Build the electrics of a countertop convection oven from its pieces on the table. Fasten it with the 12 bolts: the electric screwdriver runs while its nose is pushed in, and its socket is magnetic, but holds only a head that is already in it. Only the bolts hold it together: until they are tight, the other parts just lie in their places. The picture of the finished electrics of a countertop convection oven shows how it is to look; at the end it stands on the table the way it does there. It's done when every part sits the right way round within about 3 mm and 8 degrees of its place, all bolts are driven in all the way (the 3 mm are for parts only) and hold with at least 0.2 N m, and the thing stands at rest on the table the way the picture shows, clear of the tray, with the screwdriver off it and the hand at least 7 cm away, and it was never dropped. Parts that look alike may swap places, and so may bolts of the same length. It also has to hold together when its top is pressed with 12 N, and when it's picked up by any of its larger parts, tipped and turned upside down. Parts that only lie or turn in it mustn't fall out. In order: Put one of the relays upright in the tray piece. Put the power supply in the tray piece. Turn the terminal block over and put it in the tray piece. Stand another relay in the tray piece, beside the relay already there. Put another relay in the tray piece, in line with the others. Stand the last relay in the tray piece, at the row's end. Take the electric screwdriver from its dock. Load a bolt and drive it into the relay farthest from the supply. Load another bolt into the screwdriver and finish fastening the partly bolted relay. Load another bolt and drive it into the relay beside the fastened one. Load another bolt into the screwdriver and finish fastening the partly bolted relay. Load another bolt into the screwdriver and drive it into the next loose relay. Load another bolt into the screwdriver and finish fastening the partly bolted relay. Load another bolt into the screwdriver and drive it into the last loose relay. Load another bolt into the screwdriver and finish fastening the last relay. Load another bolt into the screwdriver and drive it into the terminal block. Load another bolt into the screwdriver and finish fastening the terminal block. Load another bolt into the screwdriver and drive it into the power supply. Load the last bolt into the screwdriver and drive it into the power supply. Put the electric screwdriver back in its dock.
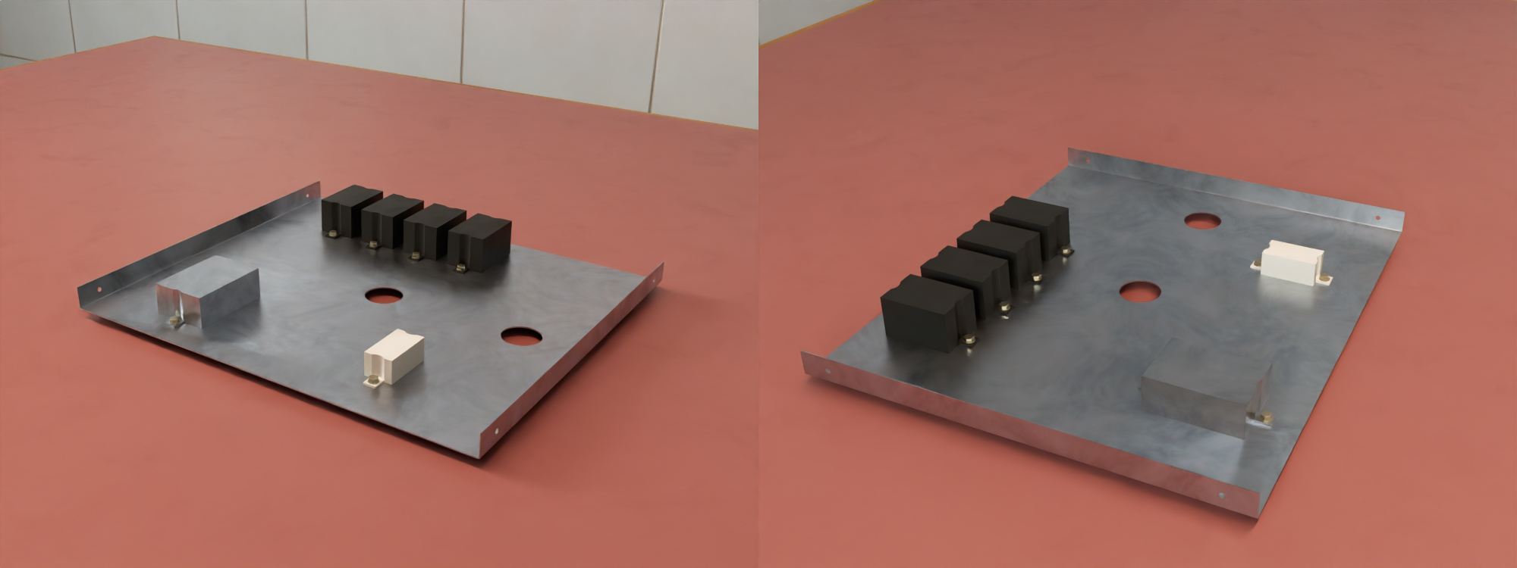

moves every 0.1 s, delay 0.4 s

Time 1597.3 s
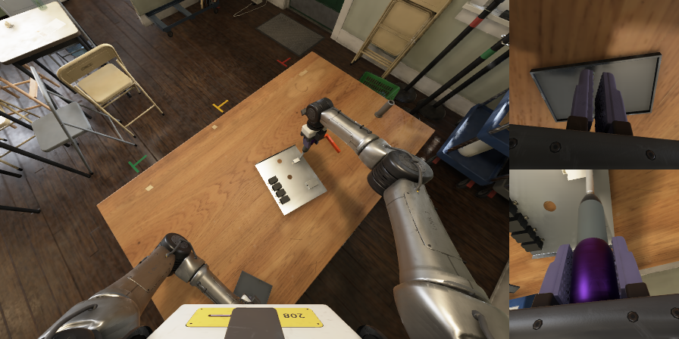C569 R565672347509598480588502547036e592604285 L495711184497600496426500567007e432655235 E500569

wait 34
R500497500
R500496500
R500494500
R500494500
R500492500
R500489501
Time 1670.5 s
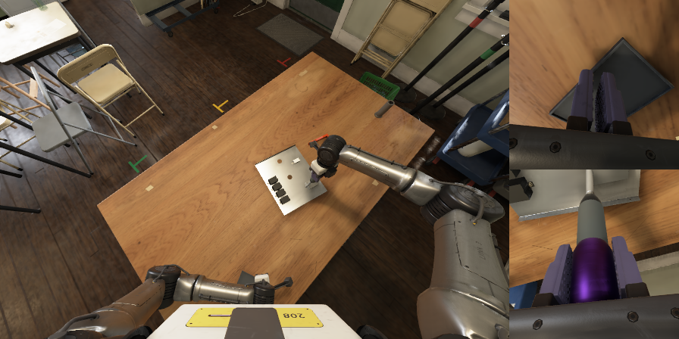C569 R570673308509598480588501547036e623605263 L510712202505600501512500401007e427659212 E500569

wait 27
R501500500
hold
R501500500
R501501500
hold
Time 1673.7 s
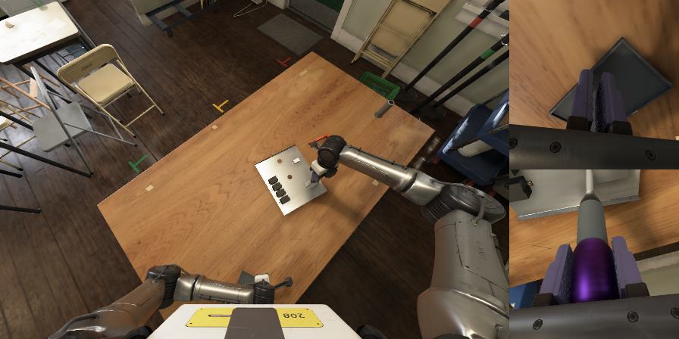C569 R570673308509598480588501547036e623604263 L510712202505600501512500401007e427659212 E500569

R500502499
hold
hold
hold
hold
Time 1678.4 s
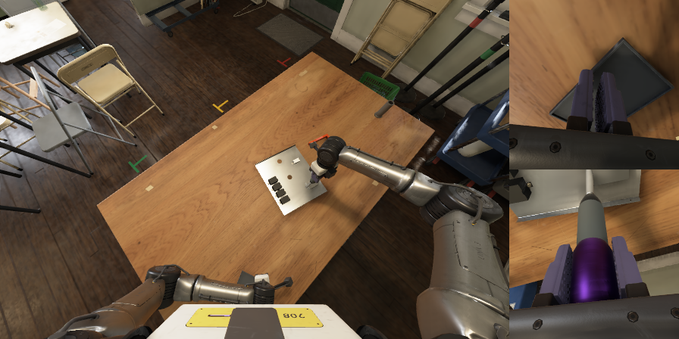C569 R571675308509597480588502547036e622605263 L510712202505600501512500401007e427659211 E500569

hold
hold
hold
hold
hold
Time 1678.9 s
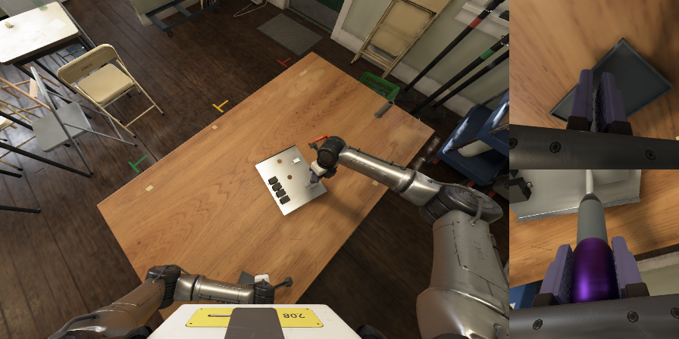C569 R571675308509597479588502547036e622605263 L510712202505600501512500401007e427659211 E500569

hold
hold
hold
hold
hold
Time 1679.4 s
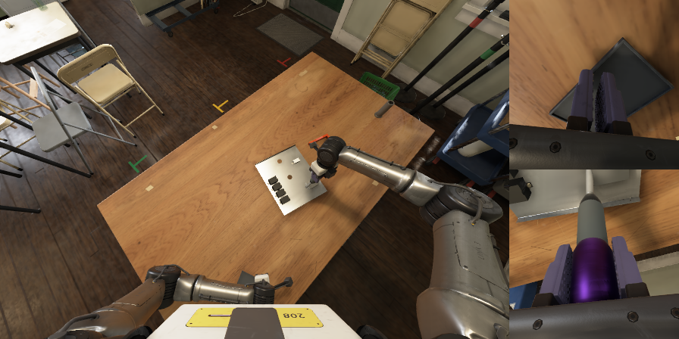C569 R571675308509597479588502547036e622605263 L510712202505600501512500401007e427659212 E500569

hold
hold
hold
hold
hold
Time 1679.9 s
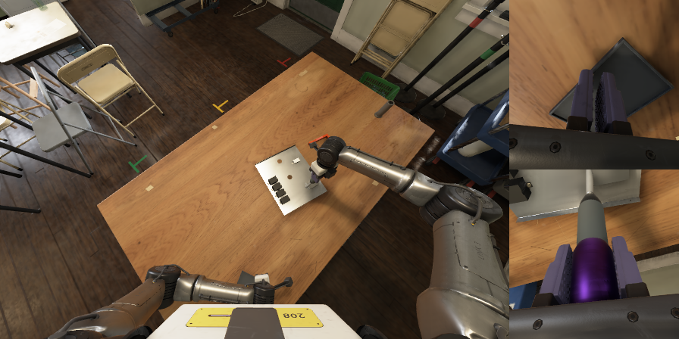C569 R571675308509597480588502548036e622605263 L510712202505600501512500401007e427659212 E500569

hold
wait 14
R501504499
hold
hold
R501504498
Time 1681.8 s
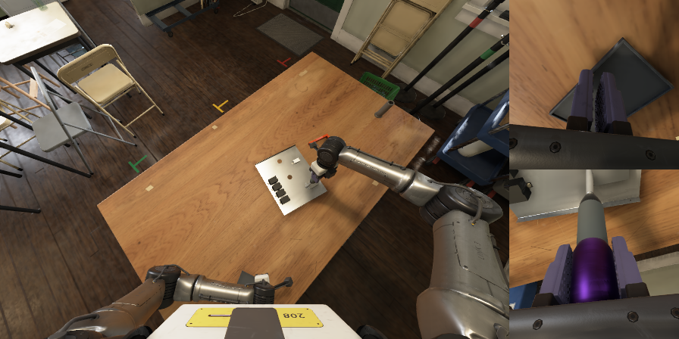C569 R571675308509597480588502547036e622605263 L510712202505600501512500401007e427659212 E500569

hold
R501505498
hold
hold
hold
R501505498
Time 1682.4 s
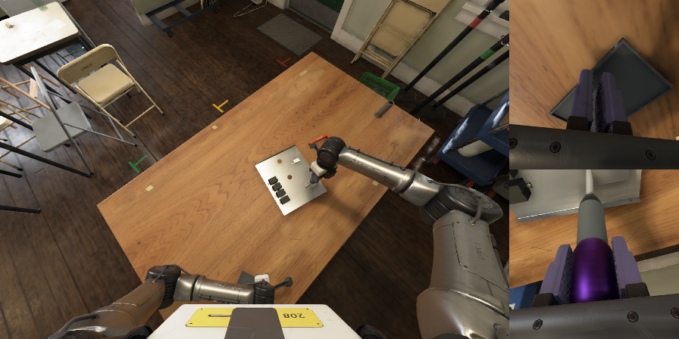C569 R571675308509598480588502547036e622605262 L510712202505600501512500401007e427659211 E500569

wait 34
R501503499
R501501499
R501499499
R501499499
R501500499
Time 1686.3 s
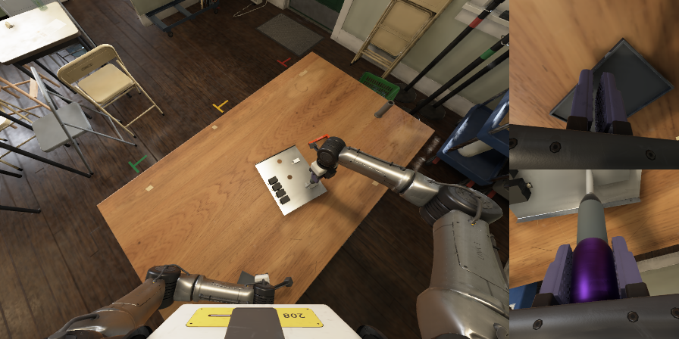C569 R571675308509598480588502547036e622605262 L510712202505600501512500401007e427659211 E500569

hold
hold
hold
hold
hold
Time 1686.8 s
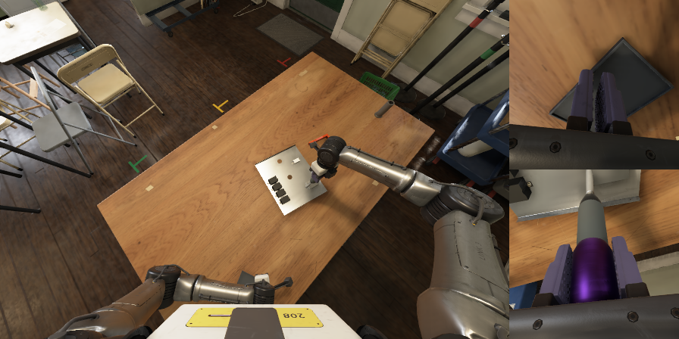C569 R571674308509598480588501547036e623605262 L510712202505600501512500401007e427659212 E500569

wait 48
R501502499
R501503499
R501504499
R501504499
R501504499
R501505499
hold
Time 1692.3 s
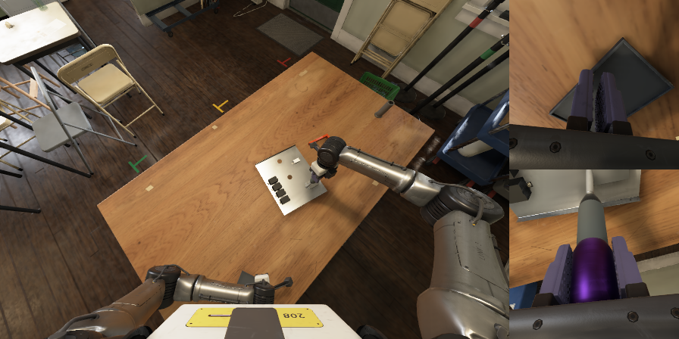C569 R571675308509598480588502547036e623605262 L510712202505600501512500401007e427659212 E500569

R501505499
hold
R501505499
R501505499
hold
hold
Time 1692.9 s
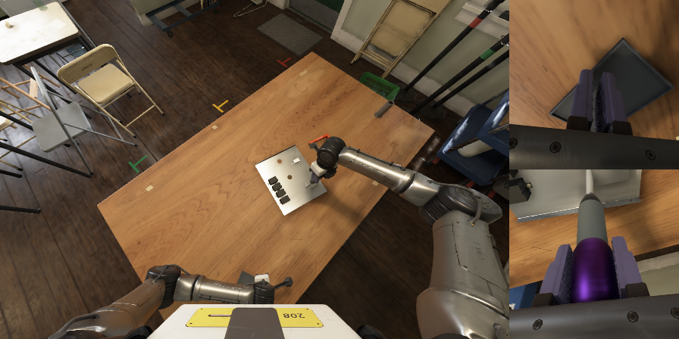C569 R571675308509597479588502547036e622606262 L510712202505600501512500401007e427659211 E500569

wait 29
R501504498
R501502498
R501500499
R501498499
R501496499
R501495499e501495502
R501494500
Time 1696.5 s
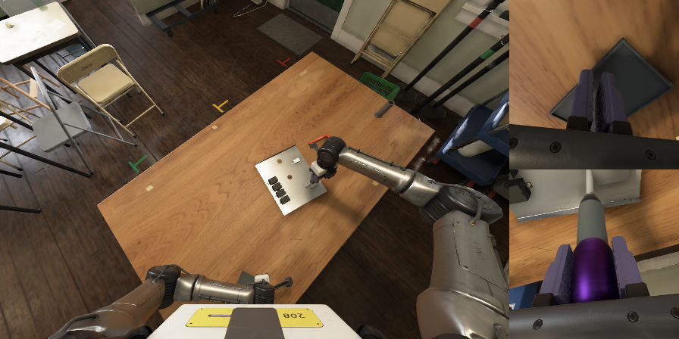C569 R571675308509598480588502547036e622605262 L510712202505600501512500401007e427659211 E500569

R501493500
R501495501
hold
R501498501
hold
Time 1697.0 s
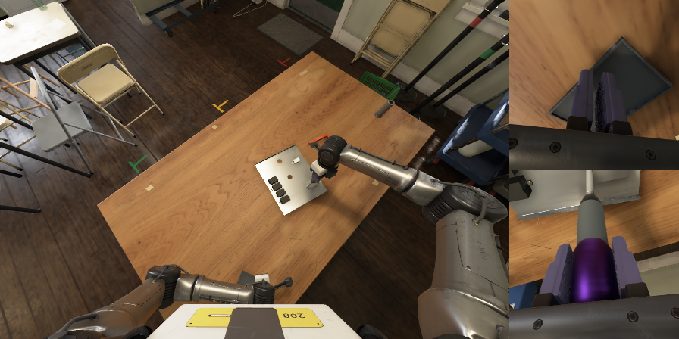C569 R571673308509597480588502547036e623604263 L510712202505600501512500401007e427659212 E500569

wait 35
R501498500
R501496500
R502493500
R502491501
R502490501
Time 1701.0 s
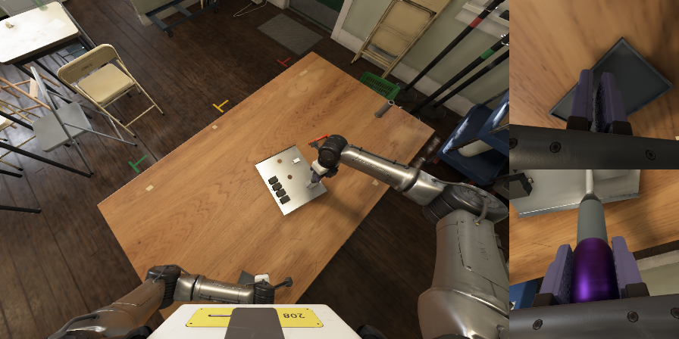C569 R571672307509597479588502547036e623604263 L510712202505600501512500401007e427659212 E500569

R501487501
R499484501
R498481500
R499480499
R500482499
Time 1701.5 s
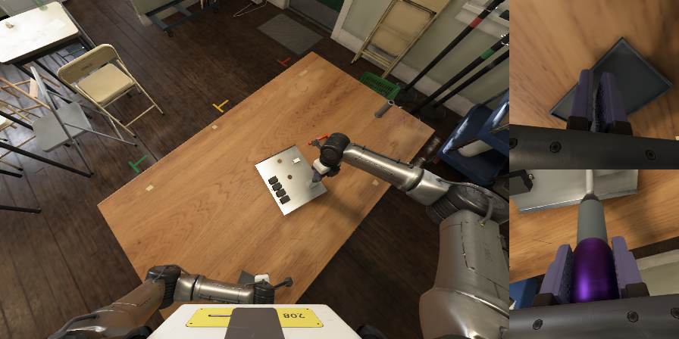C569 R571668307510597479588501547036e624602263 L510712202505600501512500401007e427659212 E500569

R501486500
R500492501
R499496501
hold
hold
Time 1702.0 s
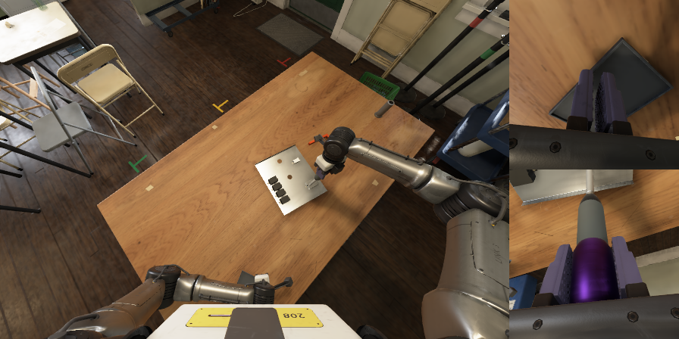C569 R571659307510597480588501547036e626598263 L510712202505600501512500401007e427659212 E500569

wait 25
L500500500500502500512
L500500500499507501500
L499500500497515501500
L498500500494524501500
L498500498492533500500
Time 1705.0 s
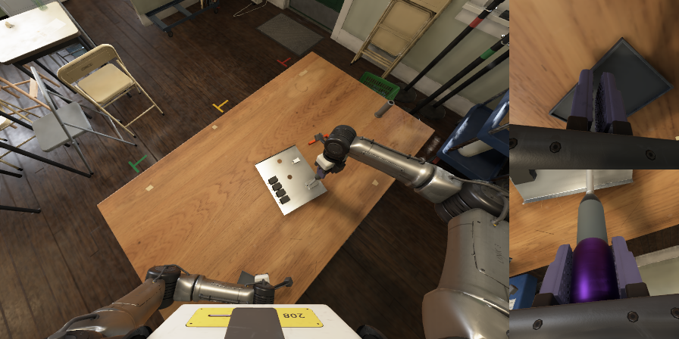C569 R571659307510597480588501547036e626598263 L510712202505600500511500401007e427659212 E500569

L498500497491540500500e508495536
L497500496489543499500
L496500497488544497500
L496500497487544495500
R500499500500500501500 L496500498487544493500
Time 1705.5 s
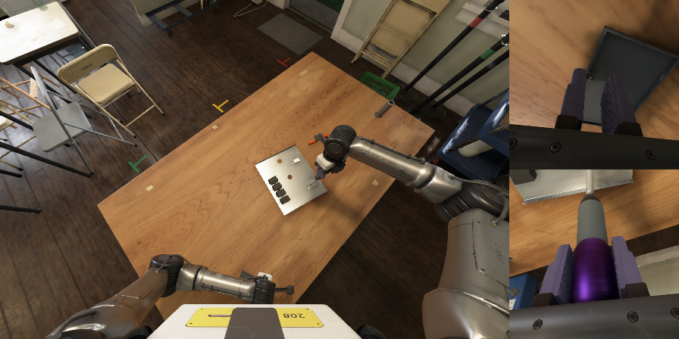C569 R571659307510597480588501547036e626598263 L509712200501599488464490407019e429658223 E500569

L497499498486544491500
L497499497485543490500
L497500497485541489500
L497500497485537489500
L498500498488529490500
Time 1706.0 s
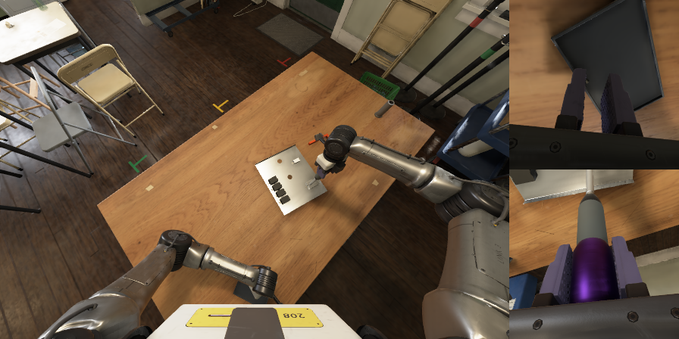C569 R571659307509597479588501547036e626598263 L507712199493595468408482465019e434653241 E500569

L499499498491520493500
L499500499495512496500
L500500500498505498500
hold
hold
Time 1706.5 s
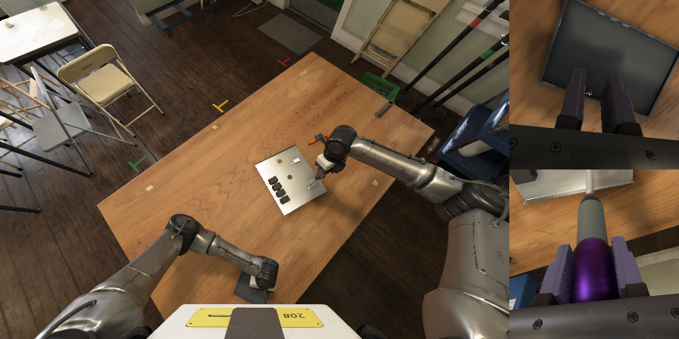C569 R571659307509597480588501547036e626598263 L506712197486587453403498525019e440649251 E500569

hold
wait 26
L500502500
L500505500
L500506499
L500507500
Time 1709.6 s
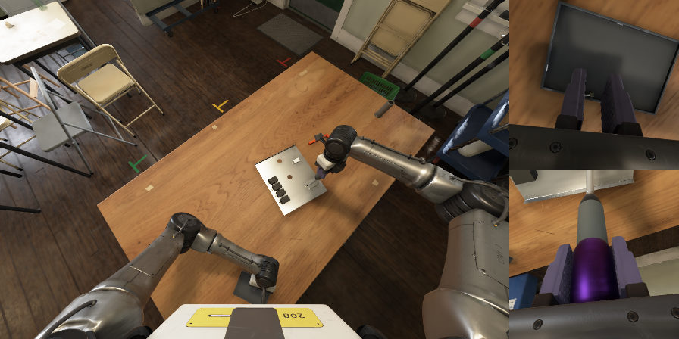C569 R571659307509597480588502547036e626598263 L505712197485587452404500529019e441648251 E500569

L500505500
hold
hold
L500501500
L499502500
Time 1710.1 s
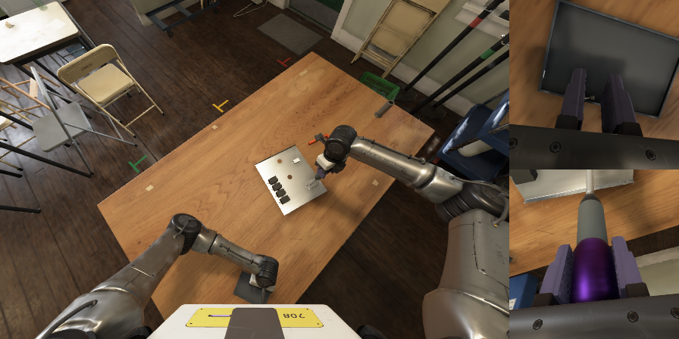C569 R571659307509597480588502547036e626598263 L505715197485587452404500529019e441649250 E500569

L499503500
L500504500
L501505500
L501504500
L500503500
L500503500
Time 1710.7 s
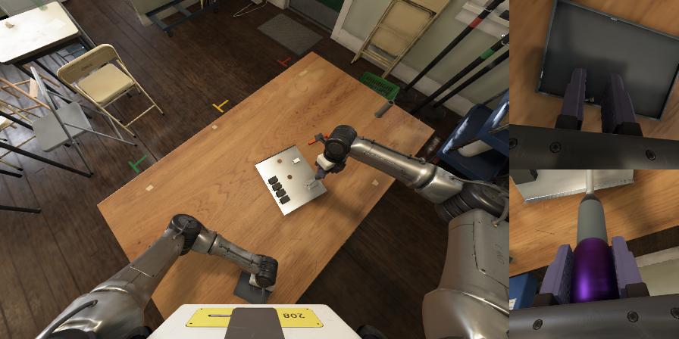C569 R571659307509597480588502547036e626598263 L505716197485587452404500529019e441649250 E500569

hold
L501502500
L500501501500500500481
hold
hold
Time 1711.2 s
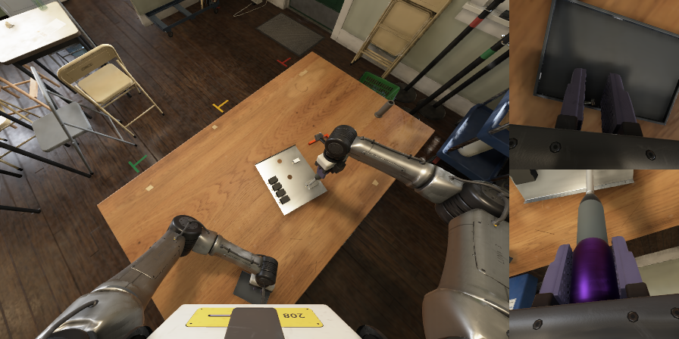C569 R571659307509597479588502547036e626598263 L505718197485587452404500529019e441650249 E500569

hold
hold
L501501501
hold
hold
hold
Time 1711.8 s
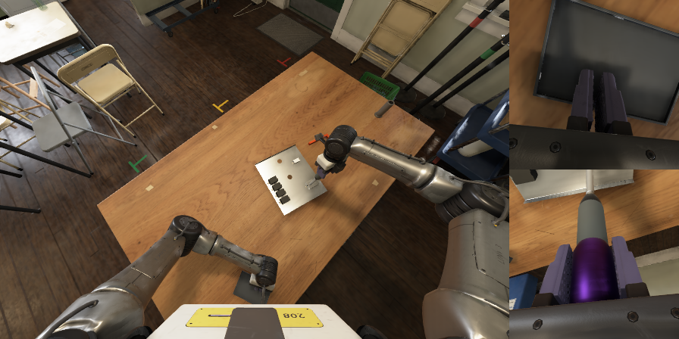C569 R571659307509597479588502547036e626598263 L505718197485587452404500529003e441650249 E500569

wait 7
L501500501
L501498501
L500495500
L499492499
L498491494
L498493489
L499498487
L499503489
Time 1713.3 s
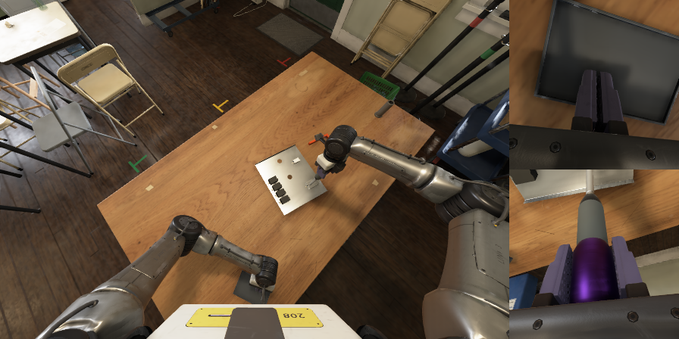C569 R571659307509597480588501547036e626598263 L505717197485587453404500529002e441649249 E500569

L499506492
L499506496
L500506499
L500505501
L500503501500500500520
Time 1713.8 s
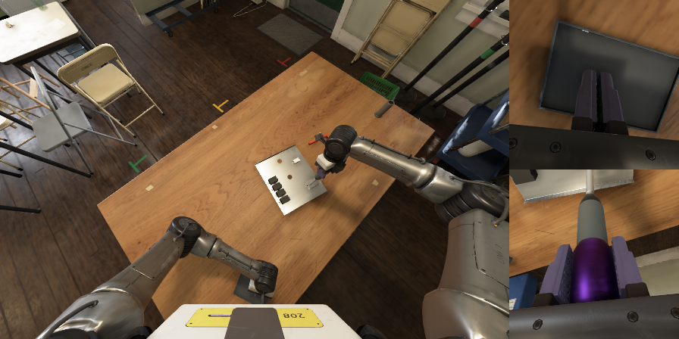C569 R571659307509597479588502547036e626598263 L504715192485587452404500529002e441651247 E500569

hold
hold
hold
hold
hold
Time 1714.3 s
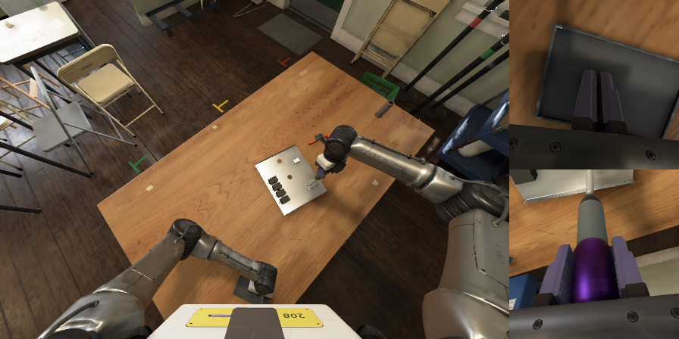C569 R571659307509597480588502547036e626598263 L504718191485587452404500529002e441651246 E500569

hold
L500498501
L500495501
L501491501502497501500
L501490501504492503486
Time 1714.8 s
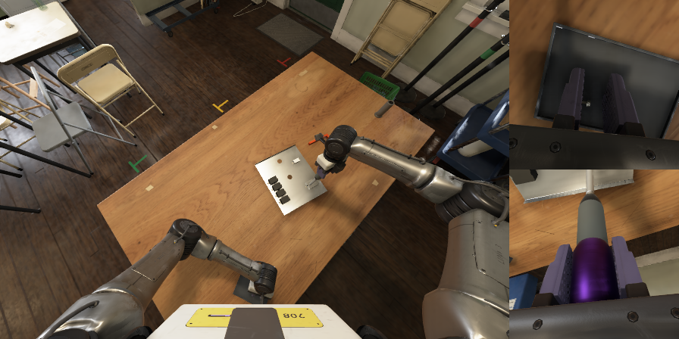C569 R571659307509597479588502547036e626598263 L504718191485587452404500529022e441651246 E500569

L502491501507484506500
L502494502510476508500
L503497502513468509500
L503499502514463510500
L504500502515460509500
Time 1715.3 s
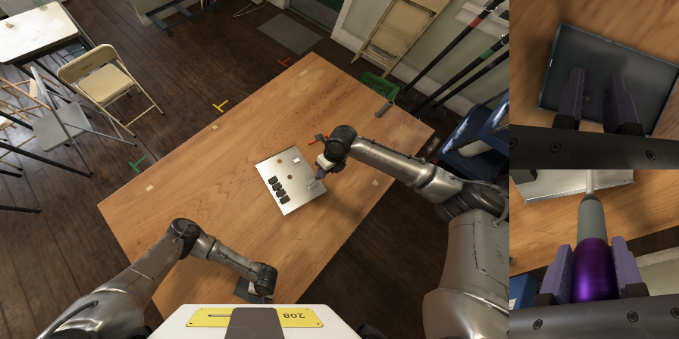C569 R571659307509597480588502547036e626598263 L505713192488589457401492513022e439651246 E500569

L504500503515459508500
L504500504514458507500
L504499504513458505500
L504499503512457503500
L504499502511459501500
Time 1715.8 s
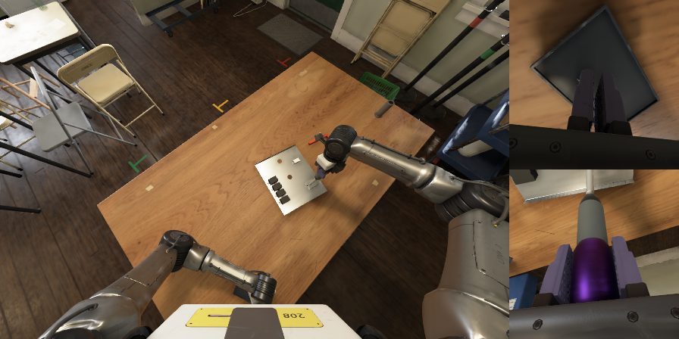C569 R571659307509597479588502547036e626598263 L506713193496596473415483451007e433655234 E500569

L503499502510464500500
L502499502508471499500
L502500502505479499500
L501500502503487499500
hold
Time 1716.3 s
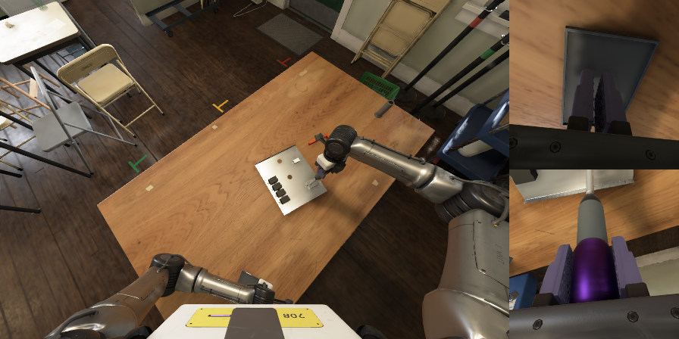C569 R571659307509597479588502547036e626598263 L508712195503600493471494404007e427659217 E500569

hold
hold
hold
hold
hold
